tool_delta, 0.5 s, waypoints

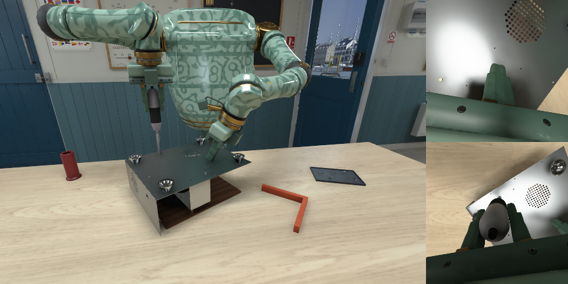R -174 107 587, -6 98 18, 95 0 31, 31. L -8 244 531, -40 89 21, 47 0 88, 0. Base. Camera 364, 0 35 94, 100 1 0

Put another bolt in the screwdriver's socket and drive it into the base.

R499499500500500500490 L500500501
